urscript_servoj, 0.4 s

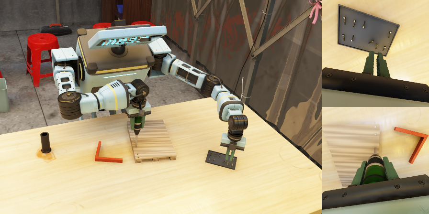R joints 121 13 -84 109 93 -95 96, 401 9 157, 0 0 -100, 0 -100 0, 38. L joints 110 39 -80 54 81 -87 -25, 650 395 55, 0 -1 -100, 62 78 0, 9. Torso joints 358. Base. Camera 1657 -544 1150, -74 40 -54, 42 90 9
servoj([2.1190, 0.2297, -1.4746, 1.9026, 1.6173, -1.6610, 1.6700]) # right
rq_move(168) # right
servoj([1.9116, 0.6865, -1.3914, 0.9365, 1.4203, -1.5270, -0.4330]) # left
rq_move(235) # left
set_torso([0.358])
set_base([0.000, 0.000, 0.0000])

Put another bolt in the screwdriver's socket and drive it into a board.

servoj([2.1139, 0.2309, -1.4784, 1.9026, 1.6129, -1.6566, 1.6685]) # right
rq_move(254) # right
servoj([1.8736, 0.6693, -1.3885, 0.9010, 1.4085, -1.4880, -0.4425]) # left
rq_move(234) # left
